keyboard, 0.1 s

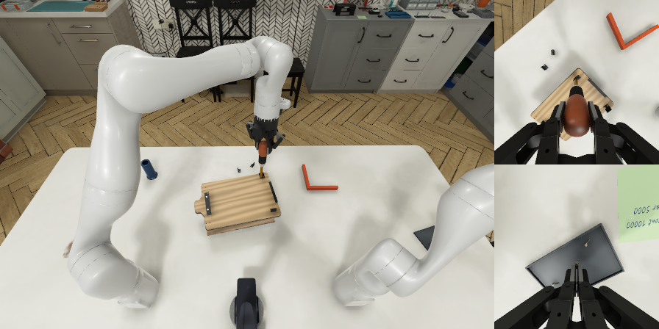R 717 775 320, 0 100 0, 97 0 -25, 2. L 58 557 538, 0 100 0, 84 0 -53, 34. Camera 1581, 0 77 63, 100 0 0

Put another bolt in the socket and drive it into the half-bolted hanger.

R> x2 L> r2 x33
